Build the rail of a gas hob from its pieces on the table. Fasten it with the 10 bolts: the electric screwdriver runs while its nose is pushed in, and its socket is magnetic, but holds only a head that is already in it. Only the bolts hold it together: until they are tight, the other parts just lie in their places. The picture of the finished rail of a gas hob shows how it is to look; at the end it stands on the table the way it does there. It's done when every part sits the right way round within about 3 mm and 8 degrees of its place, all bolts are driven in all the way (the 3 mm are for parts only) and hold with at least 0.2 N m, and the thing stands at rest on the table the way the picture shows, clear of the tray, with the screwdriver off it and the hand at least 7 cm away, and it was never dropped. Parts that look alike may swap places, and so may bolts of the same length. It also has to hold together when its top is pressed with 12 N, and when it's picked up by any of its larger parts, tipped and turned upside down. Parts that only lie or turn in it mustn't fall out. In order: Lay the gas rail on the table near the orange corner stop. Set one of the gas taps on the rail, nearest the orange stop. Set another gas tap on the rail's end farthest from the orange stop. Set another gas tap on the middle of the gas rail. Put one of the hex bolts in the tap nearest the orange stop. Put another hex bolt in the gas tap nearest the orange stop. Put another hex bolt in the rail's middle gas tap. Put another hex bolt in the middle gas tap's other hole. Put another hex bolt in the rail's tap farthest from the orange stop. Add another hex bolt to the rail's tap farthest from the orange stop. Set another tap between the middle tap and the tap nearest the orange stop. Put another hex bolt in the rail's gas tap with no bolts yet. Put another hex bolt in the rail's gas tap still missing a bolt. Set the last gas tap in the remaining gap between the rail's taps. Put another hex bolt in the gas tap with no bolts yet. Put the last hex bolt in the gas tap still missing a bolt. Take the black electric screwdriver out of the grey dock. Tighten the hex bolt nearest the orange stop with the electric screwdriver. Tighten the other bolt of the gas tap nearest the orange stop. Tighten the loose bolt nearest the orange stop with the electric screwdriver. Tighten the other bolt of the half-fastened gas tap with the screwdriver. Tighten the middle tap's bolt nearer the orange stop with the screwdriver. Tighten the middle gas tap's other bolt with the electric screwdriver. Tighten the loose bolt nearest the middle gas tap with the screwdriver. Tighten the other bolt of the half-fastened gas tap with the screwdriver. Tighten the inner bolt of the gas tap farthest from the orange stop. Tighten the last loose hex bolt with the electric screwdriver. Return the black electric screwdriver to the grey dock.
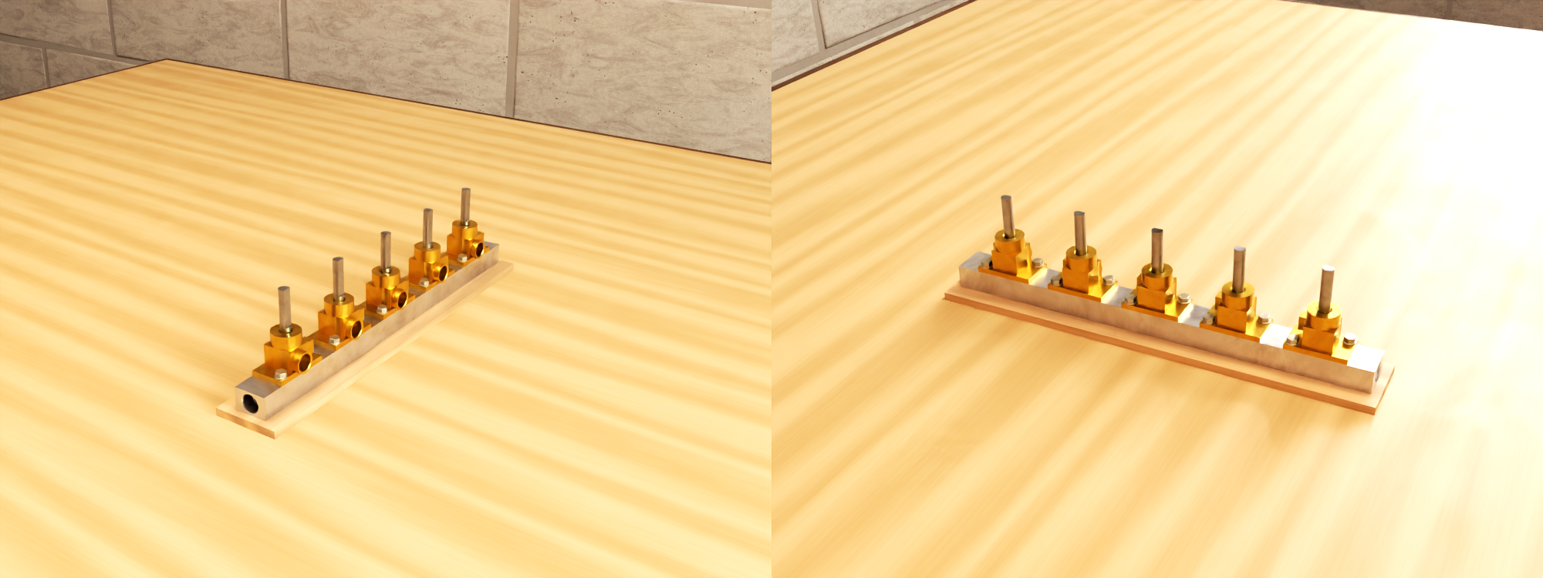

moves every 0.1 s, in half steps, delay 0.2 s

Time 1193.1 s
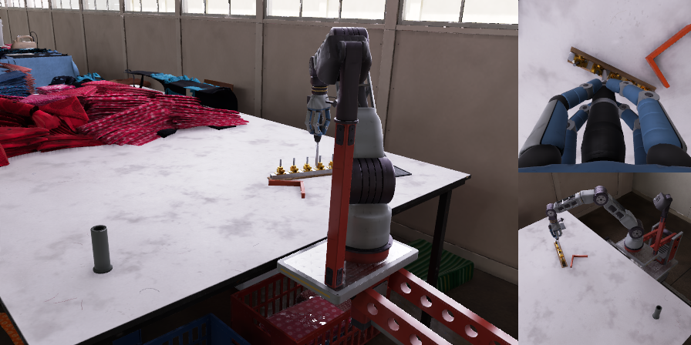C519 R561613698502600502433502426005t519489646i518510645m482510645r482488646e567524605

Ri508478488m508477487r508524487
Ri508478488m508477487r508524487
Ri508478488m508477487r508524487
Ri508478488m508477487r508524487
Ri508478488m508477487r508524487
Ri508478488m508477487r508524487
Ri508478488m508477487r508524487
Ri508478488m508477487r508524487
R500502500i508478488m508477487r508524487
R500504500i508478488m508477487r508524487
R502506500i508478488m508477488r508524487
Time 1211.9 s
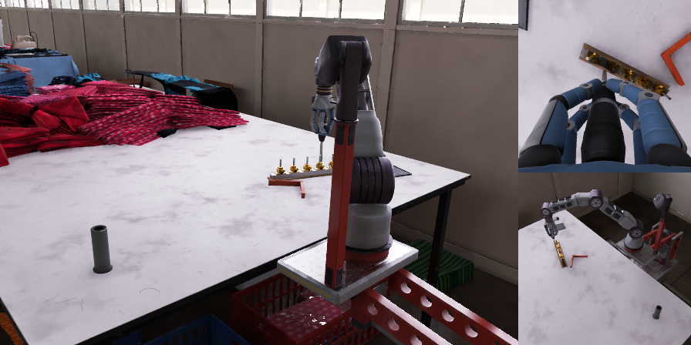C519 R566615707501600501433501426005t519489646i518510645m482510645r482488646e569533614

Ri508478488m508477488r508524487
R502498498i508478488m508477487r508524487
R502498496i508478488m508477487r508524487
Ri508478488m508477488r508524487
R502496500i508478488m508477488r508524487
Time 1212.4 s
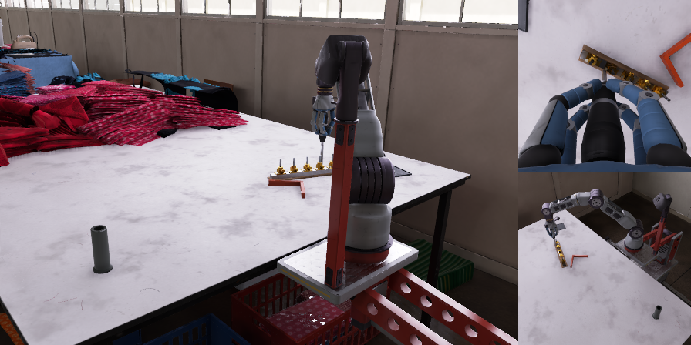C519 R567615706501600501433501426005t519489646i518510645m482510645r482488646e570532613

R500496502i508478488m508477488r508524487
R500494504498500500500i508478488m508477487r508524487
R498490502i508478488m508477487r508524487
R500486500i508478488m508477488r508524487
R502484496i508478488m508477488r508524487
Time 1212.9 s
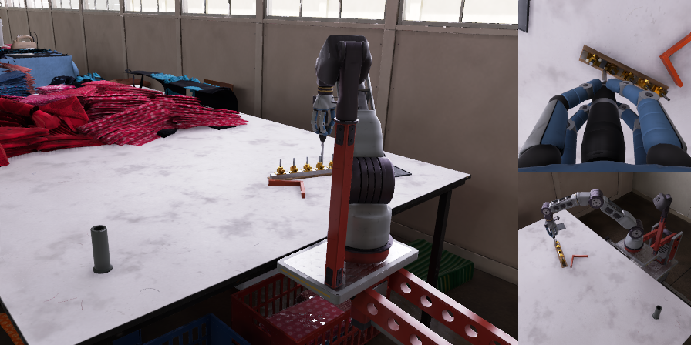C519 R567614706501600500433501426005t519489646i518510645m482510645r482488646e570532613

R502484496i508478488m508477488r508524487
R502484494i508478488m508477487r508524487
R502484494i508478488m508477487r508524487
R502482494i508478488m508477488r508524487
R502486496i508478488m508477488r508524487
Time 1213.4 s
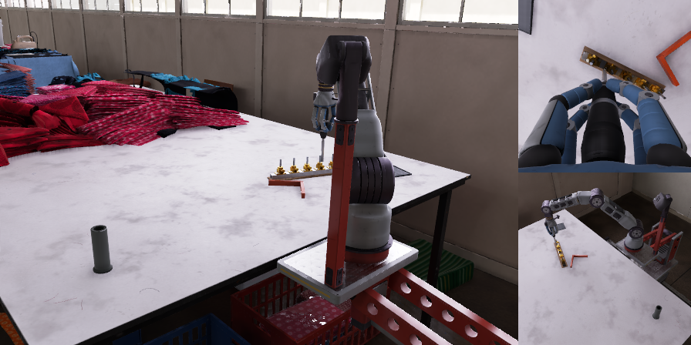C519 R568610705501600500433501426005t519489646i518510645m482510645r482488646e570531612

Ri508478488m508477488r508524487
Ri508478488m508477487r508524487
Ri508478488m508477487r508524487
Ri508478488m508477488r508524487
Ri508478488m508477488r508524487
Ri508478488m508477488r508524487
Ri508478488m508477487r508524487
Ri508478488m508477487r508524487
Ri508478488m508477488r508524487
Ri508478488m508477488r508524487
Ri508478488m508477488r508524487
Ri508478488m508477487r508524487
Ri508478488m508477487r508524487
Ri508478488m508477488r508524487
Ri508478488m508477488r508524487
Ri508478488m508477488r508524487
Ri508478488m508477487r508524487
Ri508478488m508477487r508524487
Ri508478488m508477488r508524487
Ri508478488m508477488r508524487
Ri508478488m508477488r508524487
Ri508478488m508477487r508524487
Ri508478488m508477487r508524487
Ri508478488m508477488r508524487
Ri508478488m508477488r508524487
Ri508478488m508477488r508524487
Ri508478488m508477487r508524487
Ri508478488m508477487r508524487
Ri508478488m508477488r508524487
Ri508478488m508477488r508524487
Ri508478488m508477488r508524487
Ri508478488m508477488r508524487
Ri508478488m508477487r508524487
Ri508478488m508477487r508524487
Ri508478488m508477488r508524487
Ri508478488m508477488r508524487
Ri508478488m508477488r508524487
Ri508478488m508477488r508524487
Ri508478488m508477488r508524487
Ri508478488m508477488r508524487
Ri508478488m508477487r508524487
Ri508478488m508477487r508524487
Ri508478488m508477488r508524487
Ri508478488m508477488r508524487
Ri508478488m508477488r508524487
Ri508478488m508477488r508524487
Ri508478488m508477488r508524487
Ri508478488m508477488r508524487
Ri508478488m508477488r508524487
Ri508478488m508477488r508524487
Ri508478488m508477487r508524487
Ri508478488m508477487r508524487
Ri508478488m508477488r508524487
Ri508478488m508477488r508524487
Ri508478488m508477488r508524487
Ri508478488m508477488r508524487
Ri508478488m508477488r508524487
Ri508478488m508477488r508524487
Ri508478488m508477488r508524487
Ri508478488m508477488r508524487
Ri508478488m508477487r508524487
Ri508478488m508477487r508524487
Ri508478488m508477488r508524487
Ri508478488m508477488r508524487
Ri508478488m508477488r508524487
Ri508478488m508477488r508524487
Ri508478488m508477488r508524487
Ri508478488m508477488r508524487
Ri508478488m508477488r508524487
Ri508478488m508477488r508524487
Ri508478488m508477487r508524487
Ri508478488m508477487r508524487
Ri508478488m508477488r508524487
Ri508478488m508477488r508524487
Ri508478488m508477488r508524487
Ri508478488m508477488r508524487
Ri508478488m508477488r508524487
Ri508478488m508477488r508524487
Ri508478488m508477488r508524487
Ri508478488m508477488r508524487
Ri508478488m508477488r508524487
Ri508478488m508477487r508524487
Ri508478488m508477487r508524487
Ri508478488m508477488r508524487
Ri508478488m508477488r508524487
Ri508478488m508477488r508524487
Ri508478488m508477488r508524487
Ri508478488m508477488r508524487
Ri508478488m508477488r508524487
Ri508478488m508477488r508524487
Ri508478488m508477488r508524487
Ri508478488m508477488r508524487
Ri508478488m508477487r508524487
Ri508478488m508477487r508524487
Ri508478488m508477488r508524487
Ri508478488m508477488r508524487
Ri508478488m508477488r508524487
Ri508478488m508477488r508524487
Ri508478488m508477488r508524487
Ri508478488m508477488r508524487
Ri508478488m508477488r508524487
Ri508478488m508477488r508524487
R502500498i508478488m508477488r508524487
R502504500500500502500i508478488m508477487r508524487
R504508500i508478488m508477487r508524487
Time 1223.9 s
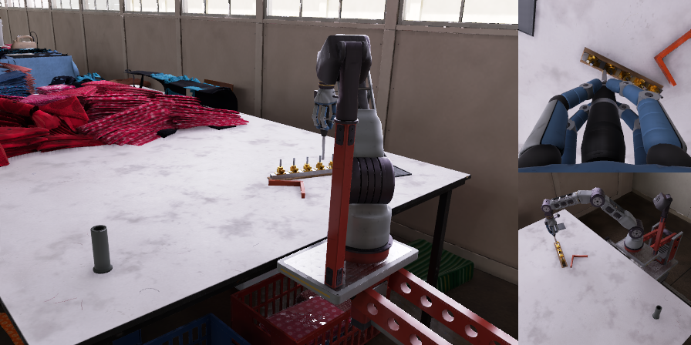C519 R568608705501600500433501426005t519489646i518510645m482510645r482488646e570530611

R504510500498500502500i508478488m508477488r508524487
R502508500i508478488m508477488r508524487
R502506500i508478488m508477488r508524487
R500506498i508478488m508477488r508524487
R500506500i508478488m508477488r508524487
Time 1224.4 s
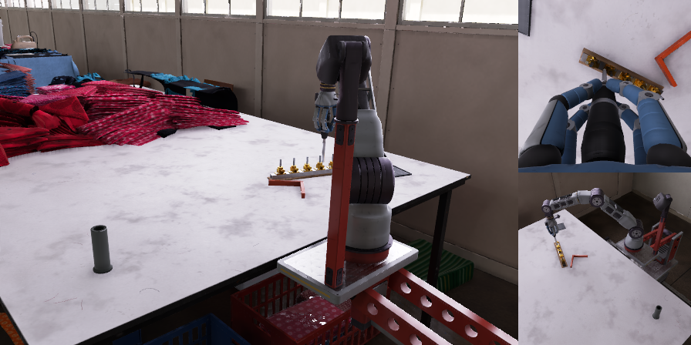C519 R569611705499600499433499426005t519489646i518510645m482510645r482488646e571531612

R500508500i508478488m508477488r508524487
R502508500i508478488m508477488r508524487
R500504500i508478488m508477488r508524487
Ri508478488m508477488r508524487
Ri508478488m508477488r508524487
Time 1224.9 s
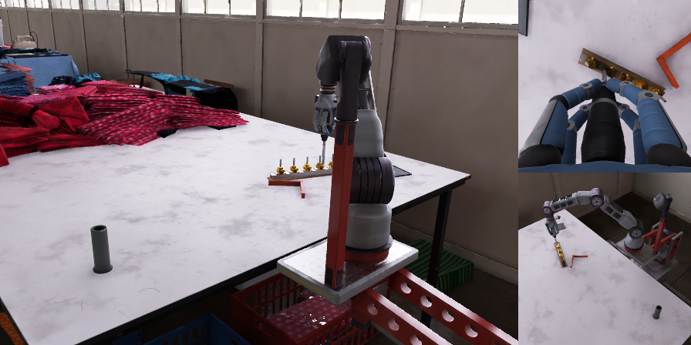C519 R569613705499600499433499426005t519489646i518510645m482510645r482488646e571531612

Ri508478488m508477487r508524487
Ri508478488m508477487r508524487
Ri508478488m508477488r508524487
Ri508478488m508477488r508524487
Ri508478488m508477488r508524487
Ri508478488m508477488r508524487
R500500500i508478488m508477488r508524487
R500504500i508478488m508477488r508524487
R500506500i508478488m508477488r508524487
R500504500i508478488m508477488r508524487
R500502500i508478488m508477488r508524487
R500504502i508478488m508477487r508524487
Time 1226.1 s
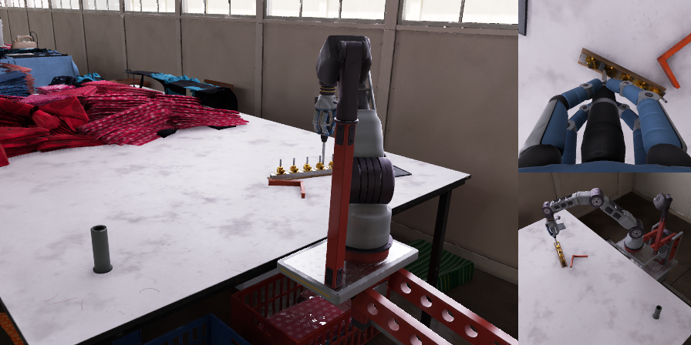C519 R569614705499600499433499426005t519489646i518510645m482510645r482488646e571531613

R500508502i508478488m508477488r508524487
Ri508478488m508477488r508524487
R498510500i508478488m508477488r508524487
R498512500i508478488m508477488r508524487
Ri508478488m508477488r508524487
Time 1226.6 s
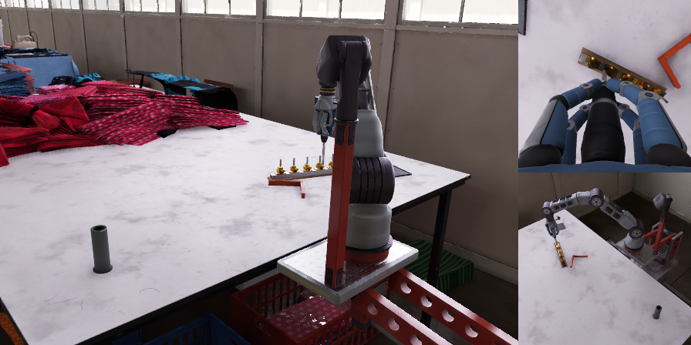C519 R569615705499600499433499426005t519489646i518510645m482510645r482488646e571532613

R500508500i508478488m508477488r508524487
R500510500i508478488m508477488r508524487
Ri508478488m508477488r508524487
Ri508478488m508477488r508524487
R500508500i508478488m508477488r508524487
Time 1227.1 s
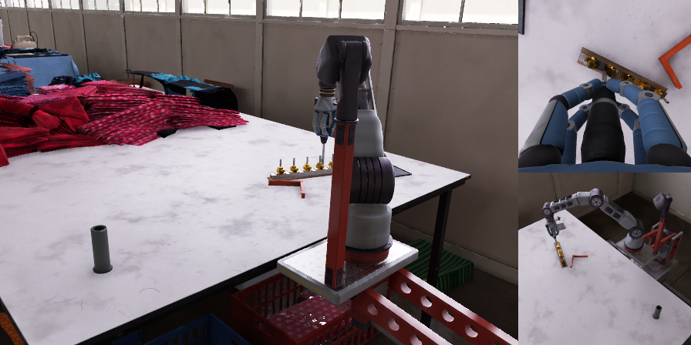C519 R568616705499600500433499426005t519489646i518510645m482510645r482488646e571532613

Ri508478488m508477488r508524487
Ri508478488m508477488r508524487
R500508500i508478488m508477488r508524487
Ri508478488m508477488r508524487
R500510498i508478488m508477488r508524487
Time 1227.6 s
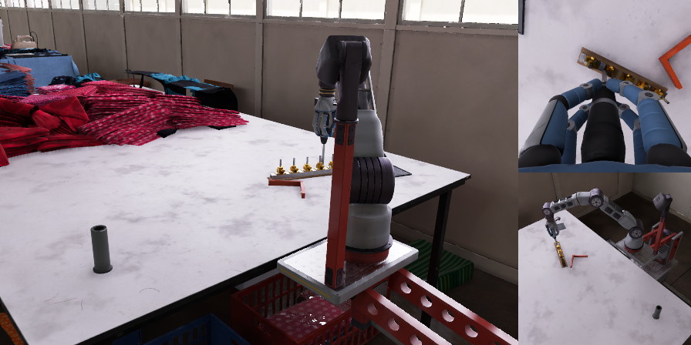C519 R568616705499600500433499426005t519489646i518510645m482510645r482488646e571532613

Ri508478488m508477488r508524487
R500508500i508478488m508477488r508524487
Ri508478488m508477488r508524487
Ri508478488m508477488r508524487
Ri508478488m508477488r508524487
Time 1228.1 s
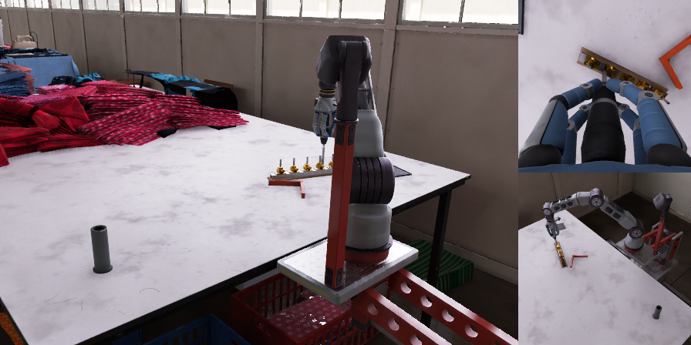C519 R568616705499600500433499426005t519489646i518510645m482510645r482488646e571532613

R500508500i508478488m508477488r508524487
Ri508478488m508477488r508524487
Ri508478488m508477488r508524487
Ri508478488m508477488r508524487
R500508500i508478488m508477488r508524487
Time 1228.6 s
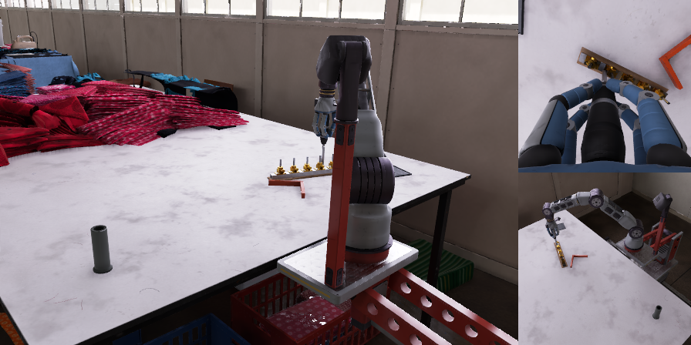C519 R568617705499600500433499426005t519489646i518510645m482510645r482488646e571532613

Ri508478488m508477488r508524487
R500508500i508478488m508477488r508524487
R500508500i508478488m508477488r508524487
Ri508478488m508477488r508524487
R500508500i508478488m508477488r508524487
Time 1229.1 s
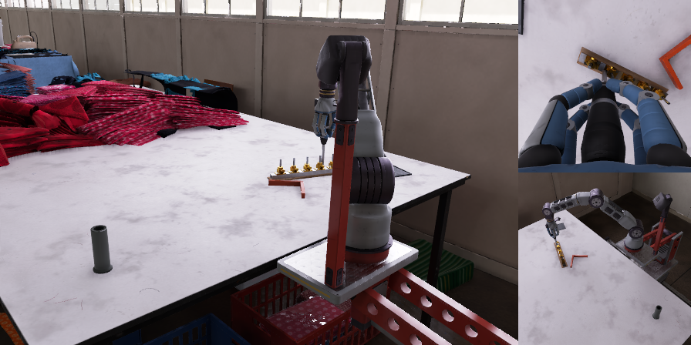C519 R568617705499600500433499426005t519489646i518510645m482510645r482488646e571532613

Ri508478488m508477487r508524487
R500508500i508478488m508477487r508524487
Ri508478488m508477487r508524487
R500508500i508478488m508477488r508524487
Ri508478488m508477488r508524487
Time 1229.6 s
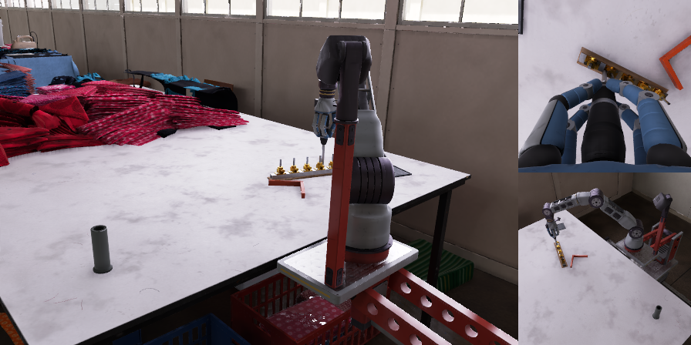C519 R568617705499600500434499425005t519489646i518510645m482510645r482488646e571532613

Ri508478488m508477488r508524487
R500510500i508478488m508477488r508524487
Ri508478488m508477488r508524487
R500508500i508478488m508477488r508524487
Ri508478488m508477488r508524487
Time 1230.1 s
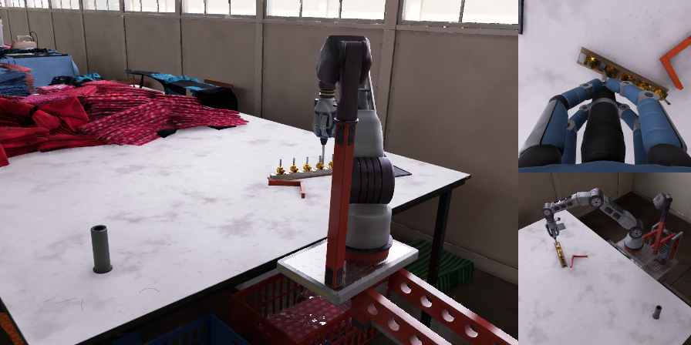C519 R568617705499600500433499426005t519489646i518510645m482510645r482488646e571532613

Ri508478488m508477488r508524487
Ri508478488m508477488r508524487
Ri508478488m508477488r508524487
R500504500i508478488m508477488r508524487
R500498500i508478488m508477488r508524487
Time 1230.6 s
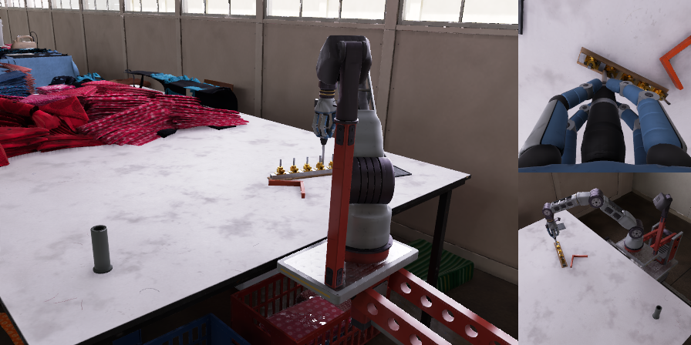C519 R568617705499600500433499426005t519489646i518510645m482510645r482488646e571532613

R500490500i508478488m508477488r508524487
R500484500i508478488m508477488r508524487
R500468500i508478488m508477487r508524487
R502452500i508478488m508477487r508524487
R514458496i508478488m508477487r508524487
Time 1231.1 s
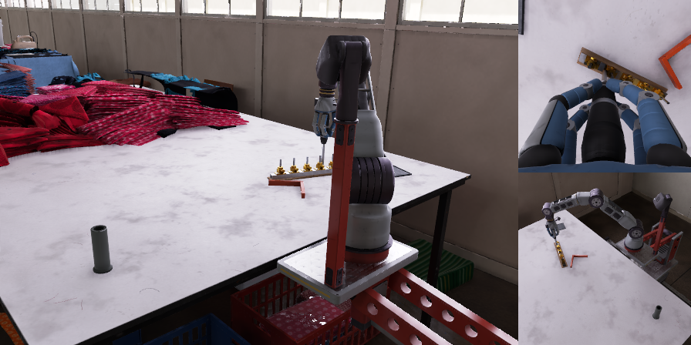C519 R568616705499600499433499426005t519489646i518510645m482510645r482488646e571532613

R526470491500500498500i508478488m508477488r508524487
R528486491502500498500i508478488m508477488r508524487
R522498493i508478488m508477487r508524487
R516502496i508478488m508477487r508524487
R510502498i508478488m508477487r508524487
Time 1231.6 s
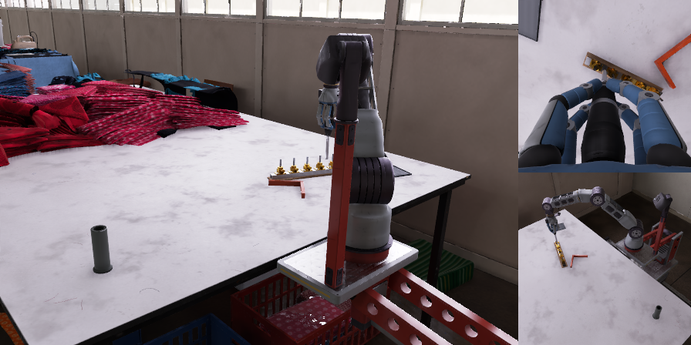C519 R572607704500600500433500426005t519489646i518510645m482510645r482488646e572529610

R506500498i508478488m508477488r508524487
R504500500i508478488m508477488r508524487
Ri508478488m508477487r508524487
Ri508478488m508477487r508524487
Ri508478488m508477487r508524487
